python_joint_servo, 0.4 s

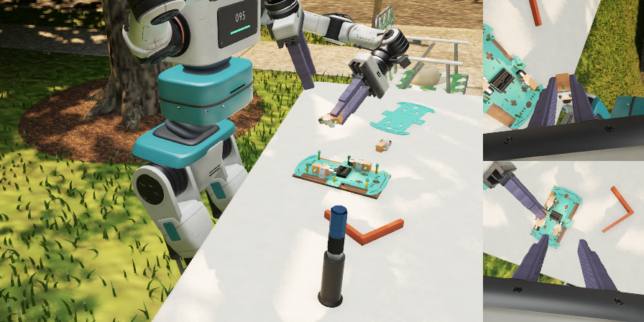R joints 126 44 -97 128 -71 68 68, 367 -64 326, 25 33 -91, 31 -92 -25, 51. L joints 64 45 -67 95 -59 77 10, 407 62 188, -31 -73 -61, -36 -51 78, 21. Torso joints 353. Base. Camera 742 -1046 658, -44 77 -47, 87 49 -1
right.servo_j([2.198, 0.772, -1.688, 2.227, -1.234, 1.187, 1.185])
right.gripper.move(0.051)
left.servo_j([1.119, 0.784, -1.162, 1.652, -1.025, 1.337, 0.180])
left.gripper.move(0.021)
torso.move(0.353)
base.move(0.000, 0.000, 0.000)

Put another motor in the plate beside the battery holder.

right.servo_j([2.265, 0.545, -1.761, 2.203, -1.308, 1.243, 1.598])
left.servo_j([0.960, 0.655, -1.122, 1.485, -0.759, 1.207, 0.207])
left.gripper.move(0.000)
torso.move(0.352)
